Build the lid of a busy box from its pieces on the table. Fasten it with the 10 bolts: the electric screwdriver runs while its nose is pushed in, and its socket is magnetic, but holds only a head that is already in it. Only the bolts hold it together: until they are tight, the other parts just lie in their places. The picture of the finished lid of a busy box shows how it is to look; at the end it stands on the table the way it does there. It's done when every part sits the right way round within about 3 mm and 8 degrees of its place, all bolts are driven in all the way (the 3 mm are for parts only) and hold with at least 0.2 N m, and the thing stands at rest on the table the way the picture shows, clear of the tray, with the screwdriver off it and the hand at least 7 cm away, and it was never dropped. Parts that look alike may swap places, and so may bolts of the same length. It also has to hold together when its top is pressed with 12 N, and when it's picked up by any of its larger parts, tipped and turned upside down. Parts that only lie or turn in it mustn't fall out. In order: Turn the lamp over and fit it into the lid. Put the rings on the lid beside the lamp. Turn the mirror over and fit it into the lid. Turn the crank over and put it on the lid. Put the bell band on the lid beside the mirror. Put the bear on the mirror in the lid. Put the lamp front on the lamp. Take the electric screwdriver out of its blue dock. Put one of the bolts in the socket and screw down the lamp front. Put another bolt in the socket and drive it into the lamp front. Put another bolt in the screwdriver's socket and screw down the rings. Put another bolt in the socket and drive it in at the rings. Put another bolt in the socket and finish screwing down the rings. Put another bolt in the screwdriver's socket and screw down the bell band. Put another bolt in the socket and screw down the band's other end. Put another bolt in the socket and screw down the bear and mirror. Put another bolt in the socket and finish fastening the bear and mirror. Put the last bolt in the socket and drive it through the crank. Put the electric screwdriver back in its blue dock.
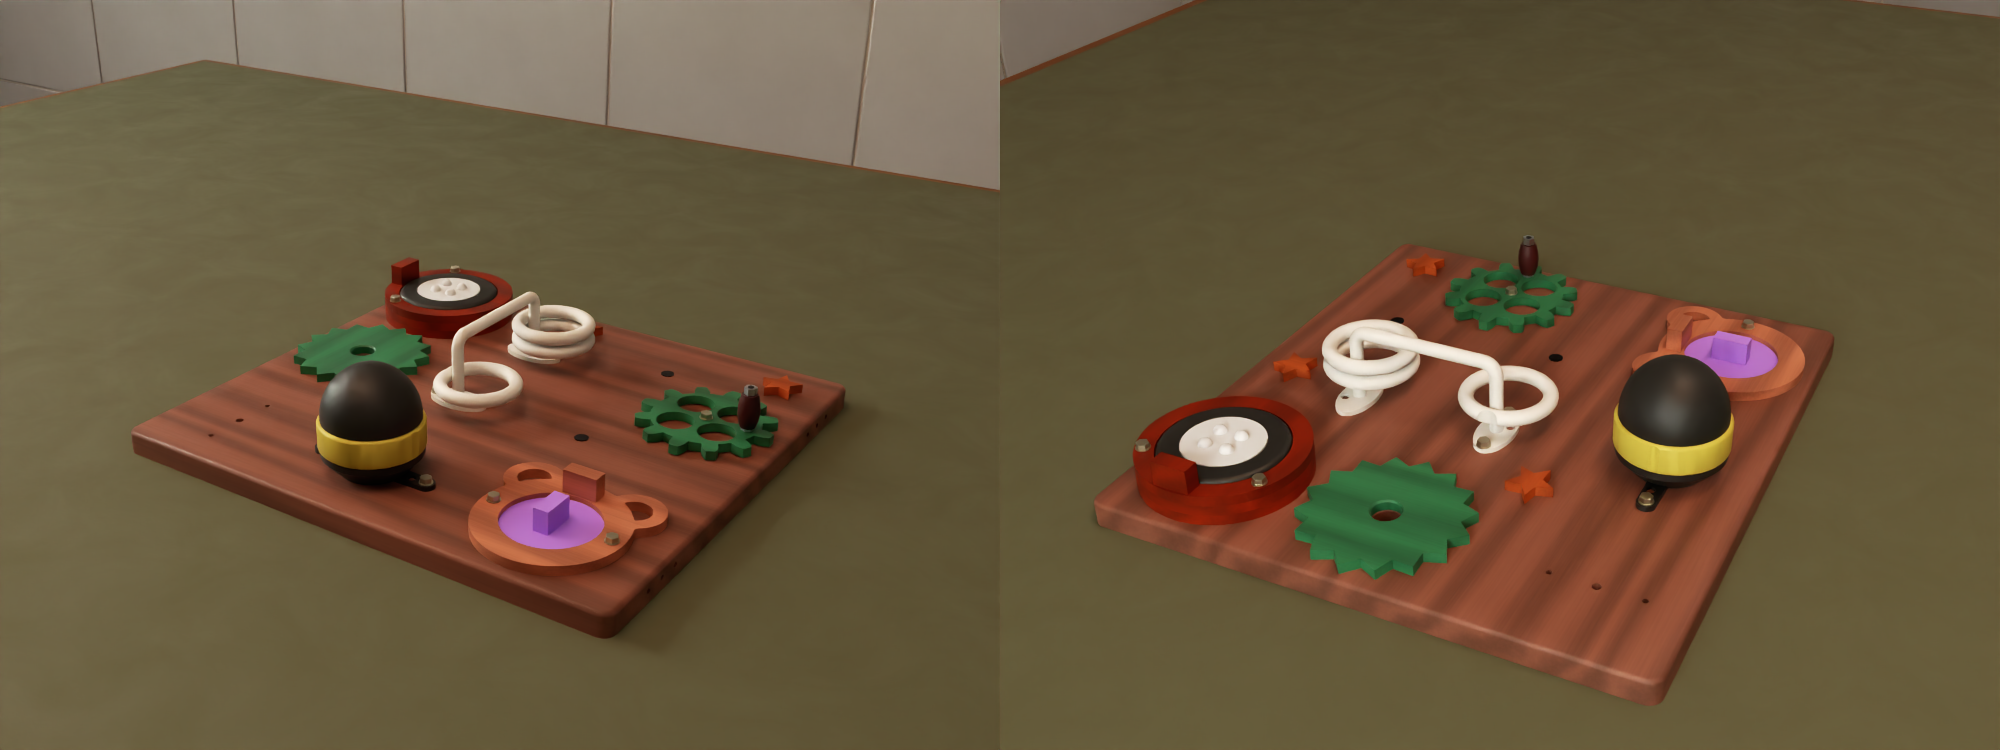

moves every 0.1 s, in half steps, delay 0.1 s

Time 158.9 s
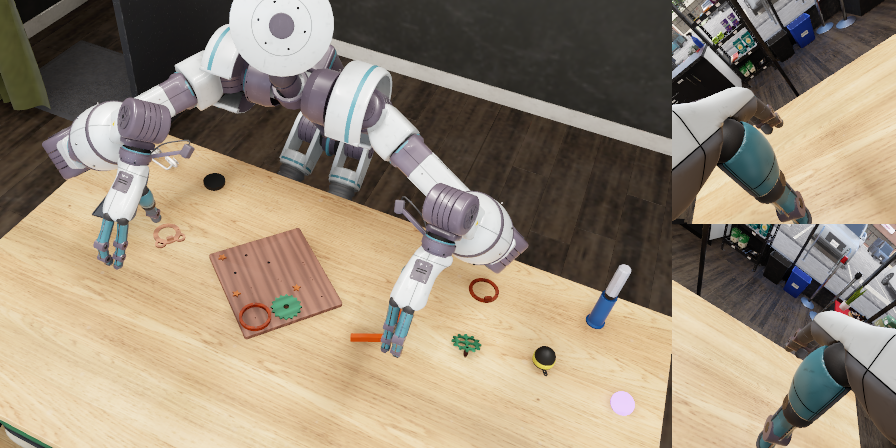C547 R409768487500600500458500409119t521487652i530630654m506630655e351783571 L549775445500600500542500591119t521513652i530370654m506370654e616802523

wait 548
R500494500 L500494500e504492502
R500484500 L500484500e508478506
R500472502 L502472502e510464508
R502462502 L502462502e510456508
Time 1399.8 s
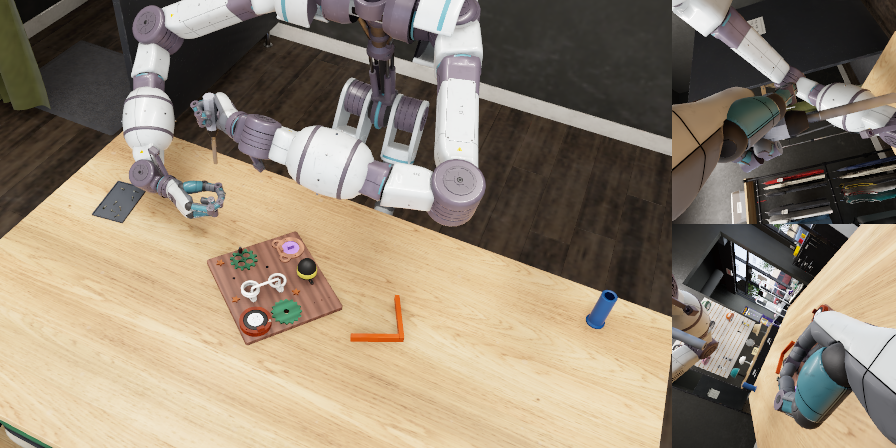C547 R444818571599493508509508401000t525549633i528564635m509555584e385766689 L422755573405529510494515401000t582381597i531459581m507455572e578748509

hold
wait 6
Rt500503498
hold
hold
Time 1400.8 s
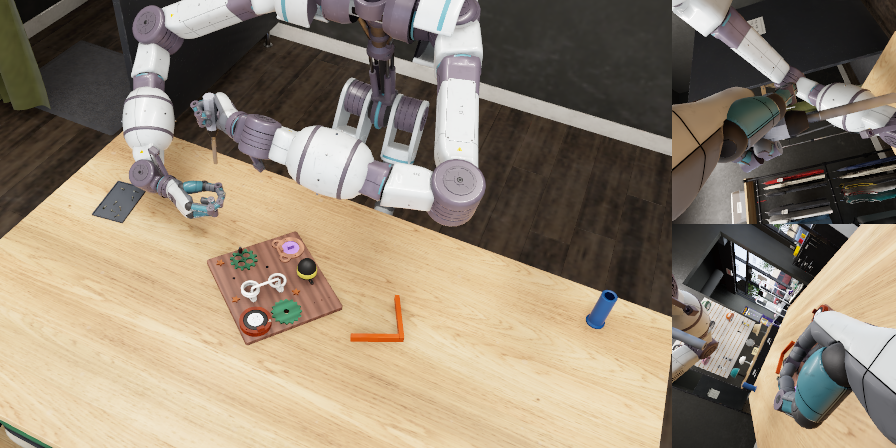C547 R444818571599493508509508401000t525549633i528564635m509555584e385766689 L422755573405529510494515401000t582381597i531459581m507455572e578748509

hold
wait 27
L502504500
L502510500
L504526498
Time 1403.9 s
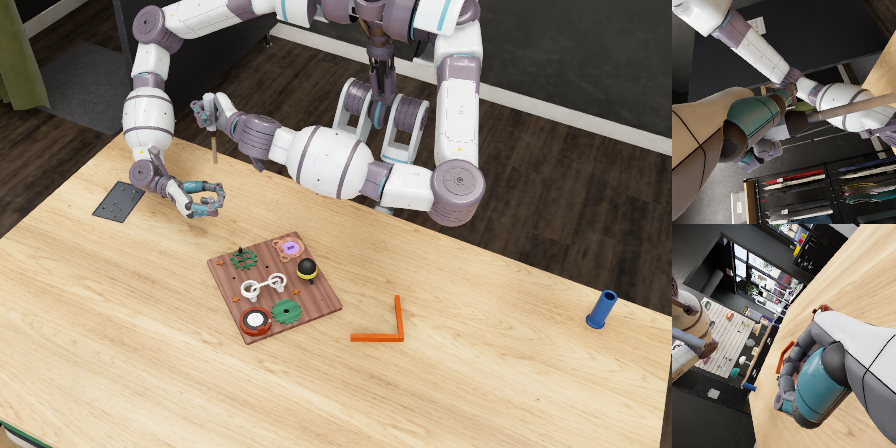C547 R444818571599493508509508401000t525549633i528564635m509555584e385766689 L422756573405529510494515401000t582381597i531459581m507455572e578748509

L506542496
L508556496
L510560496
L510560498
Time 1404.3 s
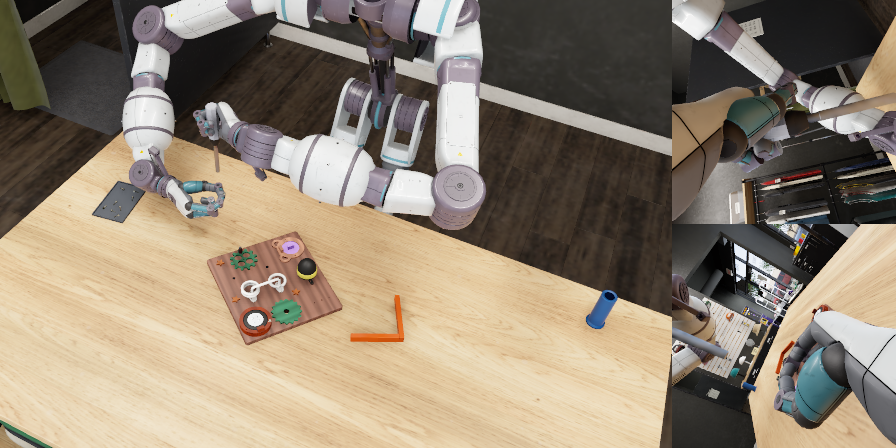C547 R444818571599493508509508401000t525549633i528564635m509555584e385766689 L424765572405529510494515401000t582381597i531459581m507455572e581756512

L510556498
L508542498
L504528498
L502514500
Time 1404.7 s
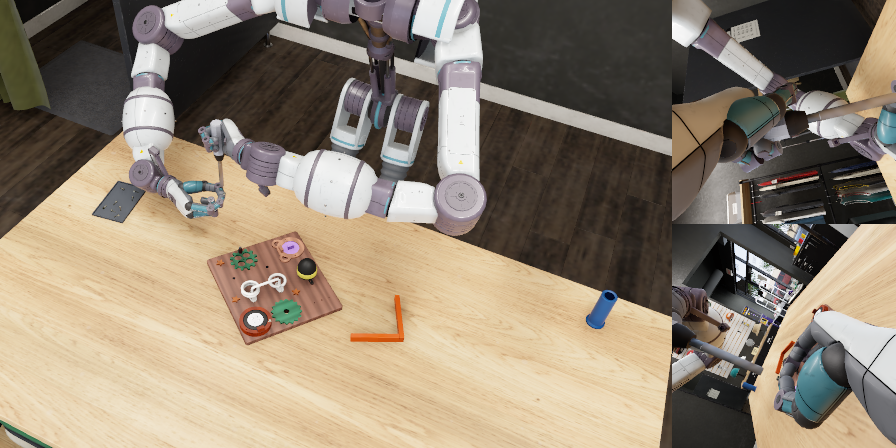C547 R444818571599493508509508401000t525549633i528564635m509555584e385766689 L425775572405529510494515401000t582381597i531459581m507455572e583763515

hold
hold
hold
hold
hold
